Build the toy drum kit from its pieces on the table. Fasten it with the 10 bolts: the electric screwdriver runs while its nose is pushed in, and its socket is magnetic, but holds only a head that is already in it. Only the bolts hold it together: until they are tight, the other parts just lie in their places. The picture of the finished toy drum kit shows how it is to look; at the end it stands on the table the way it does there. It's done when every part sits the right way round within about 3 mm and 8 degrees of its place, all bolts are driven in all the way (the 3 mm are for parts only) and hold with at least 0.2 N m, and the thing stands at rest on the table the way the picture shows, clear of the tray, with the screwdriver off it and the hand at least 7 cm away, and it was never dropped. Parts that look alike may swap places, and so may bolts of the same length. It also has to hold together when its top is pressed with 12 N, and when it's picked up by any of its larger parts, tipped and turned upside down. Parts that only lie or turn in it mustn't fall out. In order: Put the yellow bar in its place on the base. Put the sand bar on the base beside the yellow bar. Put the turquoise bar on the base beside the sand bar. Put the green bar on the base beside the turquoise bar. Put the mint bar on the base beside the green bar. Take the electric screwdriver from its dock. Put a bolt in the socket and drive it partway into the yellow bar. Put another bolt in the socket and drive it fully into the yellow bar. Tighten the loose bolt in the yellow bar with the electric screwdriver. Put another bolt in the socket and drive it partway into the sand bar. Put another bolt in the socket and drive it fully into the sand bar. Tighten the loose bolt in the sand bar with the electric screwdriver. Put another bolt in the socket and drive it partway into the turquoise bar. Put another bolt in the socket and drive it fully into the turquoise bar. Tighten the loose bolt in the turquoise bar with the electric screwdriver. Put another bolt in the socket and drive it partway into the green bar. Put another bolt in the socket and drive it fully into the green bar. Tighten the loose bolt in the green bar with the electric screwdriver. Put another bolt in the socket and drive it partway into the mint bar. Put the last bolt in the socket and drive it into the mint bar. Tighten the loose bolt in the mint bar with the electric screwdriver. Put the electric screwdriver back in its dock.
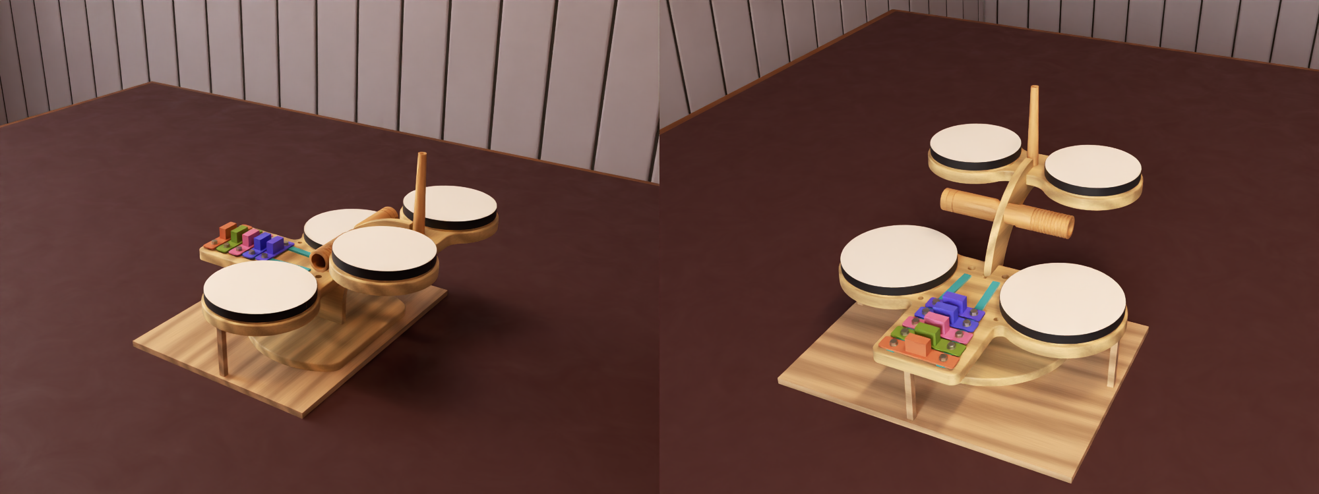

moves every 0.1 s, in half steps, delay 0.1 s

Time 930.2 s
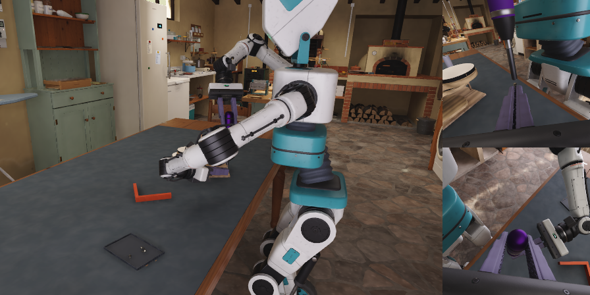C517 R511571538514578440402502479035e537496641 L510615539574528561564498423002e501561446

R498512501 L500498500
R498506501
R498502501
R498502501
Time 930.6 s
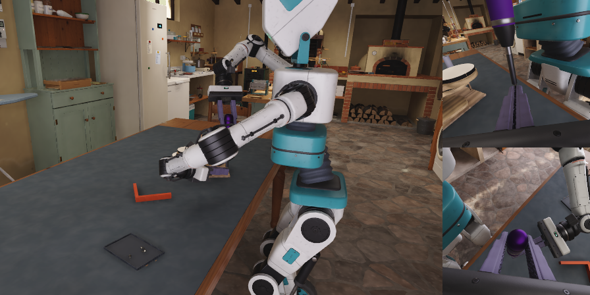C517 R510573538514578439402502479035e536497641 L510615539574528561564498423002e501561446

R500500500501498502500
R502500499501496502500
R503500498500496500500
R503500500500494500500
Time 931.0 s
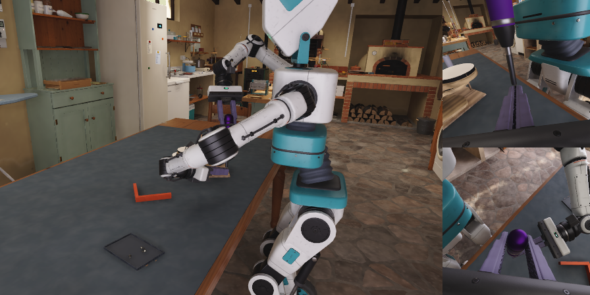C517 R510573538515579440403501477035e536497641 L510615539574528561564498423002e501561446

R502500503500490500500
R501502504500488500500
R498502501500488500500
R499502498500490500500
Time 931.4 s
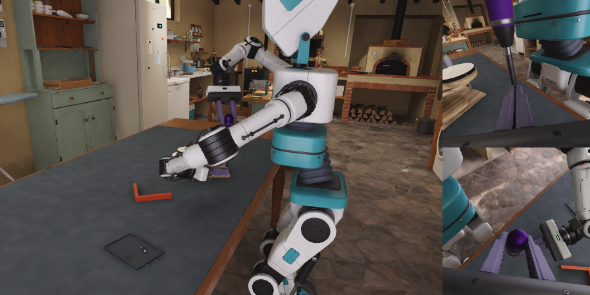C517 R510573539520578441405502469035e534500640 L510615540574528561564498423002e501561446

R502502496500498500500
R503502498500506500500
R503502500500514500500
R500502503500518500500
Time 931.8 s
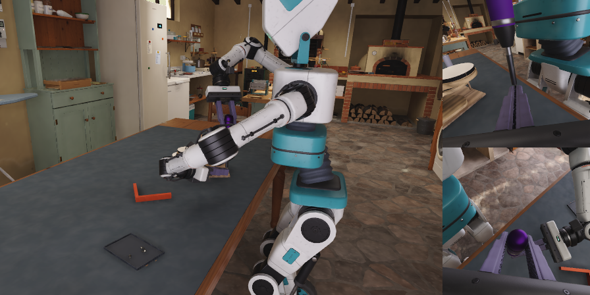C517 R511573538518578441404501473035e535499640 L510615539574528561564498423002e501561446

R497502502500516500500
R496502501502512499500
R497502500502502499500
R502502499501494502500
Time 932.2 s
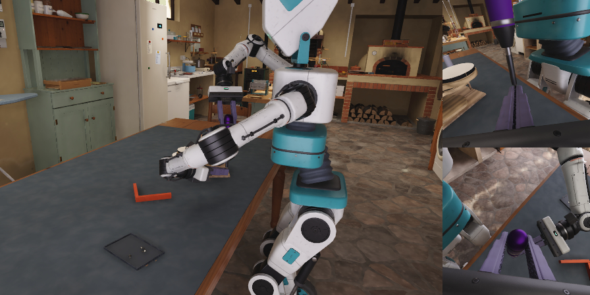C517 R510573538514578439402502481035e536497641 L510615540574528561564498423002e501561446

R503502500501490502500
R503502500500490500500
R501502502500492500500
hold
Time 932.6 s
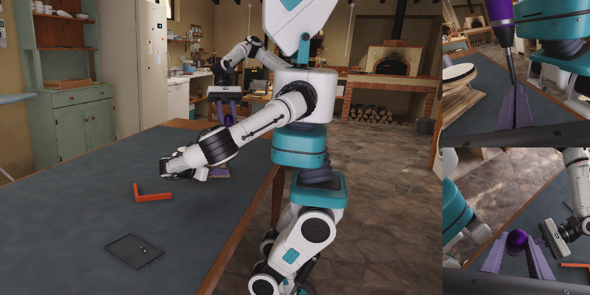C517 R510573538517578440403502474035e535499641 L510615540574528561564498423002e501561446

hold
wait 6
R502500499
R502496499
R502494499
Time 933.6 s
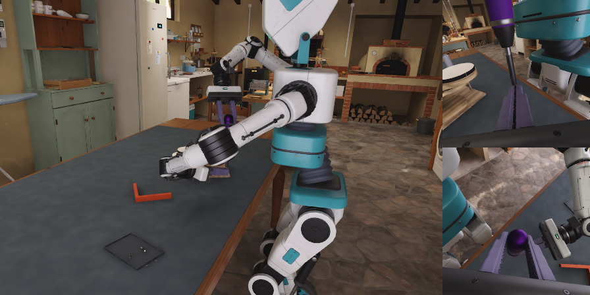C517 R510573538517578440403501474035e535499641 L510615540574528561564498423002e501561446

hold
R502500499
hold
R503502500
hold
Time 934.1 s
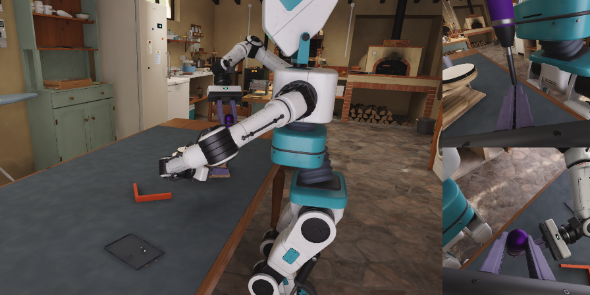C517 R511573538517579441403501474035e535498641 L510615539574528561564498423002e501561446

R500500503
hold
R498500501
R499500498500496500500
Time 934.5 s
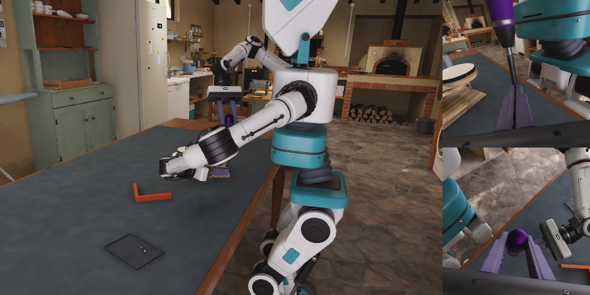C517 R511573538517578440403501474035e535499641 L510615540574528561564498423002e501561446

R500500497501490502500
R503500498501490502500
R504500502500492500500
R501502504500500500500
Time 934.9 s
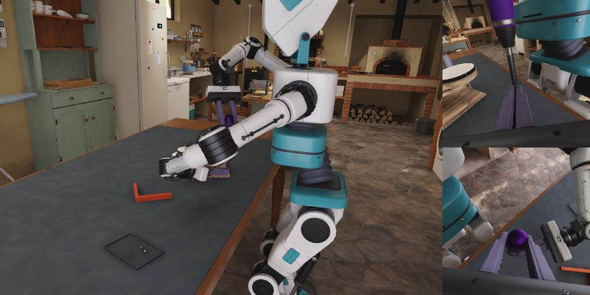C517 R511573538521579442405501468035e534500640 L510615539574528561564498423002e501561446

R498502504500508500500
R496502501500516500500 L500498500502502499500
R496500498502518499500
R498500497503516500500
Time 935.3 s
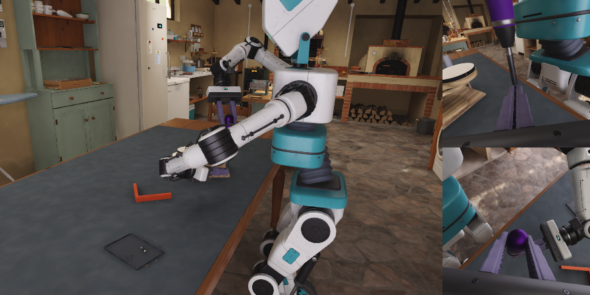C517 R511574538517578440403502475035e536498641 L510615539575528561563498423002e501561447

R500500497501510502500
R503498500500500500500
R501500502500492500500
R501500502500490500500
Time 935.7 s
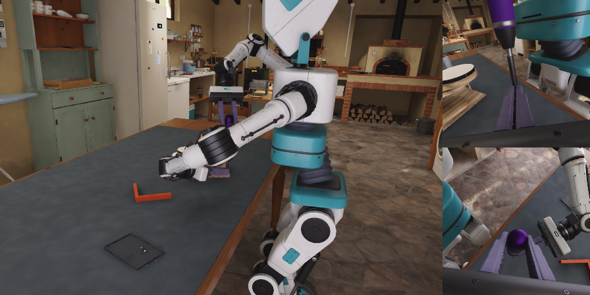C517 R511574538514579440402501479035e536497641 L510615540575527560563498423002e501561447

R500500500500490500500
hold
hold
hold
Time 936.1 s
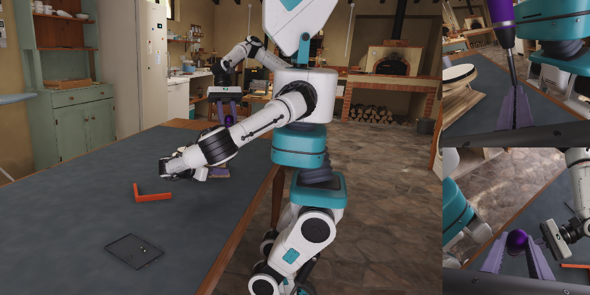C517 R511574538517579441403502474035e535498641 L510615540575528561563498423002e501561447

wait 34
L500498500500500500514
L500500500500500500511
hold
hold
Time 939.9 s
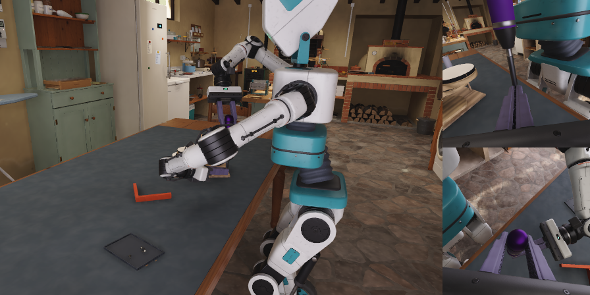C517 R511574538517579441403502474035e535498641 L510615540575528560563498423003e501561447

hold
R500490500 L494502495
R501478502 L486504488
R494466519500502500500 L477490489495496504500
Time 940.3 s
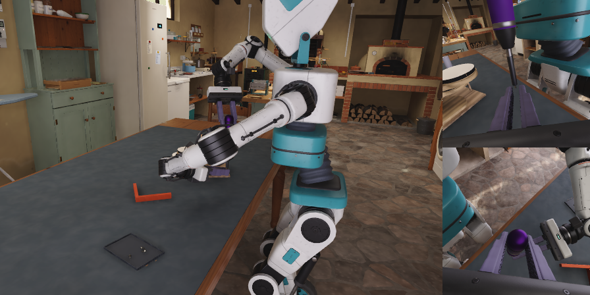C517 R511573538517579441403501474035e536497641 L509615539575528561563498423013e501561447

R485458543500506500500 L470468500487494512500
R476454568498508501500 L468444514478492521500
R470456584498510501500 L471426524475488526500
R468466591500510500500 L469418533471486529500
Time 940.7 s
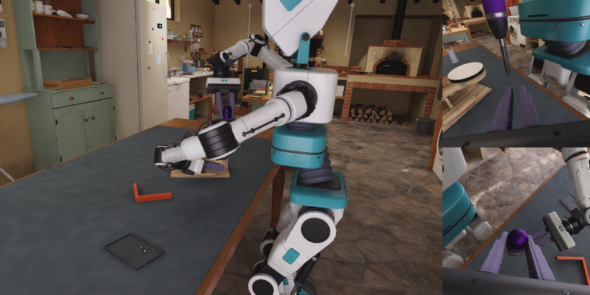C517 R507564549514579440402501479035e543496650 L502606540568543560568496426013e501551443

R469476595500510500500 L467416537470484530500
R468486598500512500500 L465418541467482529500
R466492599500512500500 L460422544464482529500
R466500599500510500500 L454428549461480529500e460418560
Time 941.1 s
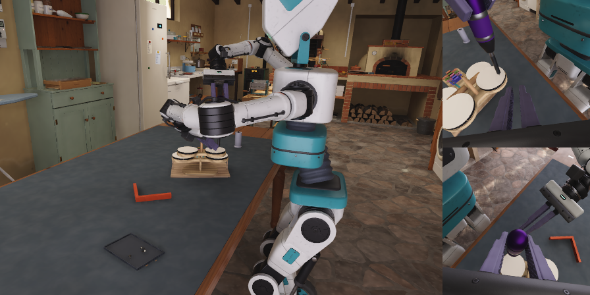C517 R500559570509578439401501487035e552500662 L495588548547570554577497436013e497537446

R466506599500510500500 L448436554460476527500
R468512601502512499500 L444448562462470523500
R466516599502512499500 L442460570464468522500
R467524597500512500500 L440476577469466515500
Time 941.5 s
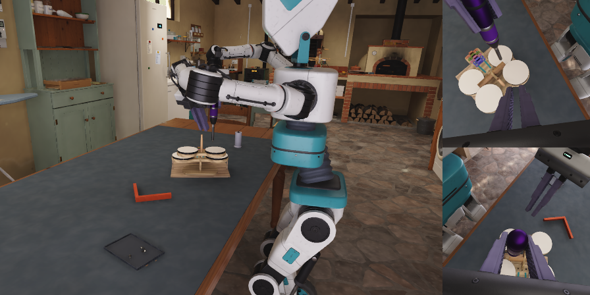C517 R494561589504579438400501494035e557504668 L485576559526588539587496451013e490523461

R469532593500510500500 L437490584476466511500e486450622
R469540590500510500500 L439510585486466505500
R472548583500510500500 L442528583497466502500
R476548568501508502500 L447548576506468501500
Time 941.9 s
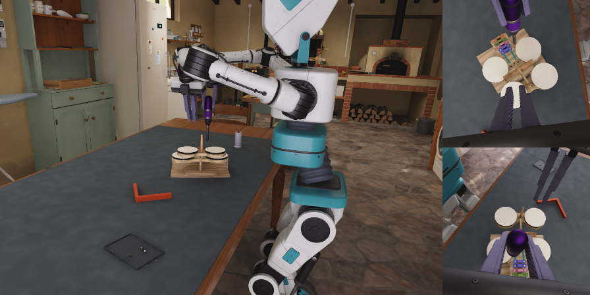C517 R486569612499578438400502503035e560512673 L471574579510596525597496478013e486513492

R482542550501506502500 L455566570511472502500
R490534530 L462578563516476501500e491544532
R497528512502502499500 L464586556519480499500
R500516503 L467592549520482500500
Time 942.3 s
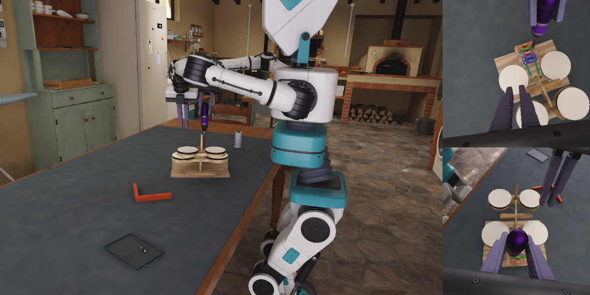C517 R483579622496578438400501507035e560516675 L462588594504594534600497497013e484522501

R499504498 L470596544520482500500
L476592538518486501500e496556511
Re502494499 L478582534517488503500
L484564522511490502500
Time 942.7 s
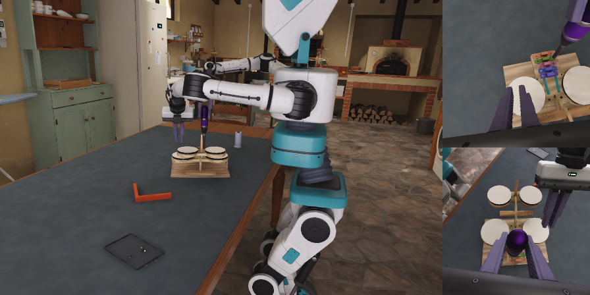C517 R483580622497579439400502507035e559516674 L455608604499589545600497508013e483534505

R502498499 L494546509
L498530501503498500500
L499516498
L500510497
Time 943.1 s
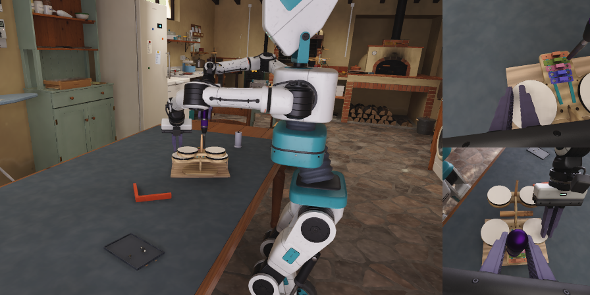C517 R483580622497579439400501507035e559516674 L454616606497587549599497512013e483539506

L500510500
L500510500
L500508500
hold
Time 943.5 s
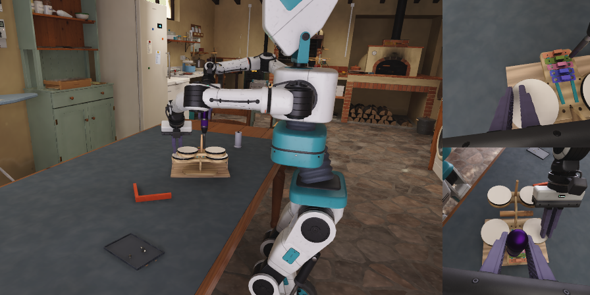C517 R483580622497579439400501507035e559516674 L454617606497587549599497512012e483539506

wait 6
R498498501
hold
hold
hold
hold
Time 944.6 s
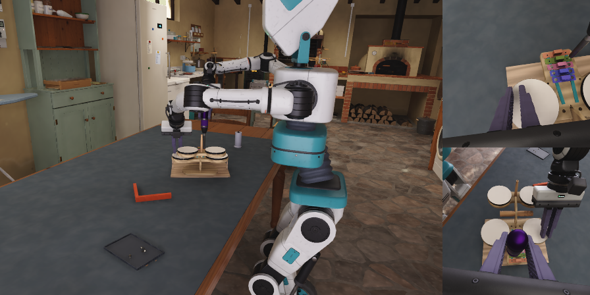C517 R483580622497579439400501507035e559516674 L454617606497587549599497512012e483539506

hold
hold
hold
hold
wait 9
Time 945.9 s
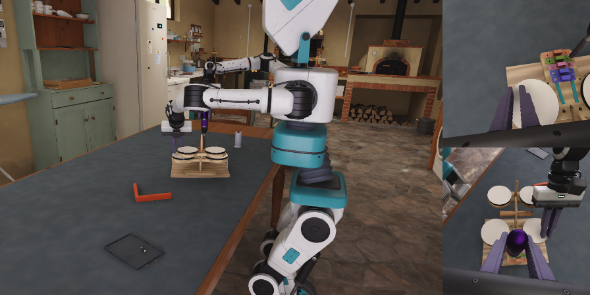C517 R483580622497579439400501507035e559516674 L454617606497587549599497512012e483539506

hold
hold
hold
hold
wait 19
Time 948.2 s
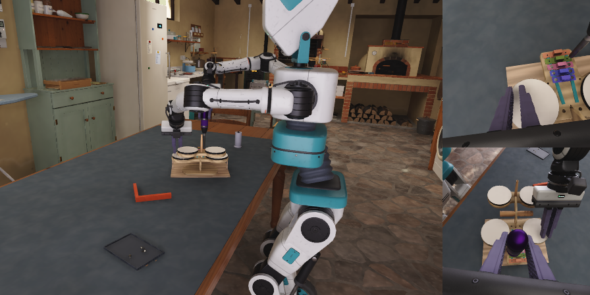C517 R483580622497579439400501507035e559516674 L454617606497587549599497512012e483539506

hold
hold
hold
hold
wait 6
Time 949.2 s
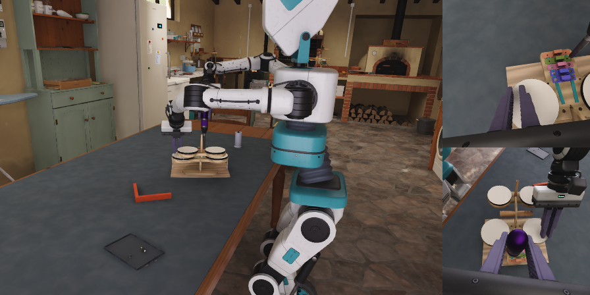C517 R483580622497579439400501507035e559516674 L454617606497587549599497512012e483539506

hold
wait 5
R500502503
R498508504
R498508504
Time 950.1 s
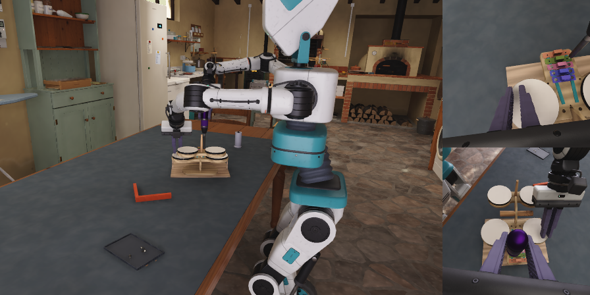C517 R483581622497579439400501507035e559516674 L454617606497587549599497512012e483539506

R497506502
R498506501
R500506500
hold
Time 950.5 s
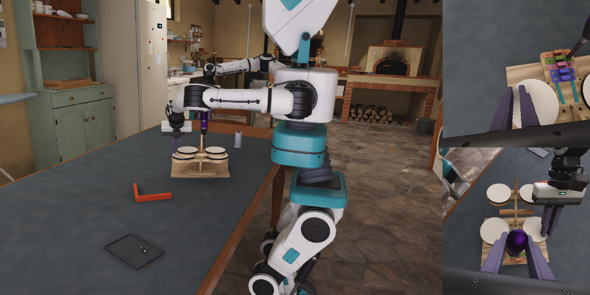C517 R483582622497579439400501507035e559517674 L454617606497587549599497512012e483539506

hold
R498500501
hold
hold
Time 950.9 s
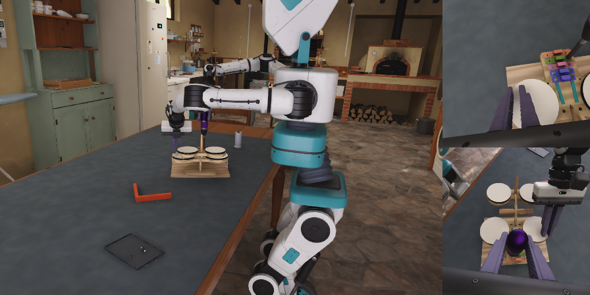C517 R482583622497579439400501507035e559517674 L454617606497587549599497512012e483539506

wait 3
R501498502
hold
R501500502
hold
hold
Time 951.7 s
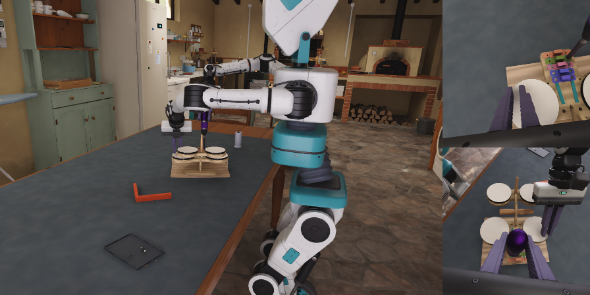C517 R483583622496579439400501507035e559517675 L454617606497587549599497512012e483539506

hold
R498500501
hold
R497500500
R499500498
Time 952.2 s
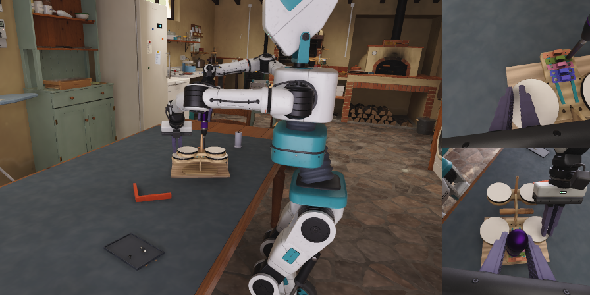C517 R483583622497579439400501507035e559517674 L454617606497587549599497512012e483539506

hold
R503500500
R501500502
R500500503
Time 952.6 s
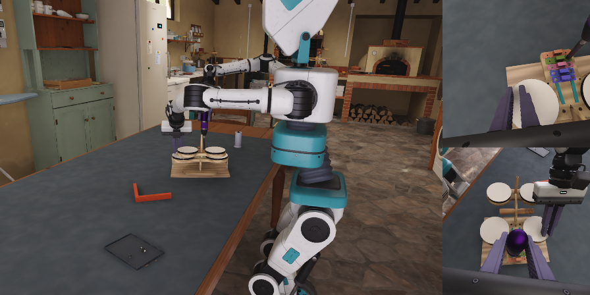C517 R483583622496579439400501507035e559517675 L454617606497587549599497512012e483539506

hold
R497502500
hold
R500502500
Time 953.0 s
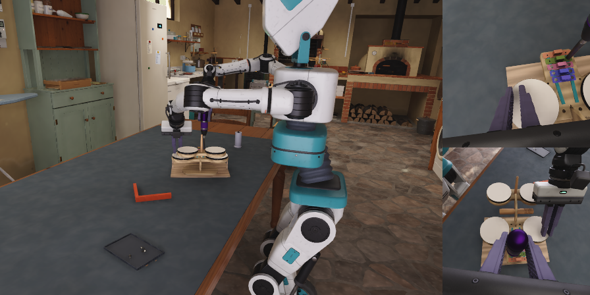C517 R482583622497579439400502507035e559517674 L454617606497587549599497512012e483539506

hold
hold
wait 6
R498504501
R500508500
